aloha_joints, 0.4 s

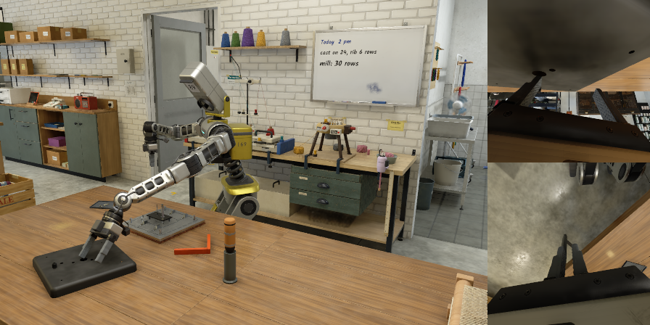R joints 60 57 -54 121 81 -106 48, 372 -239 142, 0 0 -100, -17 98 0, 14. L joints 74 54 -97 35 67 -33 35, 587 672 58, 50 52 -70, -58 80 17, 99. Torso joints 358. Base. Camera 380 1938 666, -23 -94 -24, -97 24 0
[1.287, 0.938, -1.694, 0.604, 1.162, -0.567, 0.605, 0.90, 1.044, 1.002, -0.948, 2.119, 1.418, -1.852, 0.833, 0.13, 0.358, 0.000, 0.000, 0.000]

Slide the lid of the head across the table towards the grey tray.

[1.250, 0.909, -1.682, 0.559, 1.176, -0.537, 0.591, 0.90, 1.045, 0.999, -0.949, 2.117, 1.418, -1.854, 0.833, 0.13, 0.358, 0.000, 0.000, 0.000]
